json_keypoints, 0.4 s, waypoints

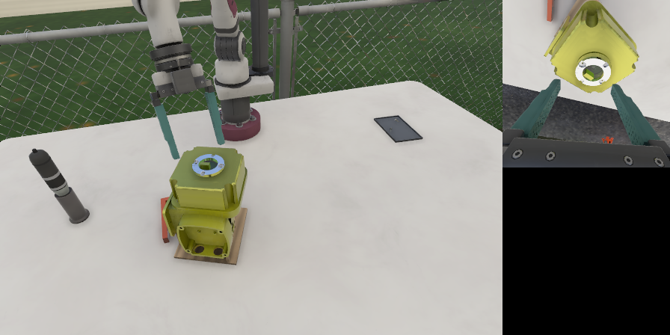R 425 -139 251, 36 9 -93, -25 97 0, 78. Camera 866 -125 561, -74 15 -65, 22 97 -4
{"arm": {"points": [381.4, -149.7, 362.8, 437.2, -185.8, 251.5, 412.6, -91.3, 251.4]}}

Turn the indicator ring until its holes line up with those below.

{"arm": {"points": [385.6, -143.4, 349.7, 444.4, -175.1, 238.7, 415.0, -82.0, 239.5]}}
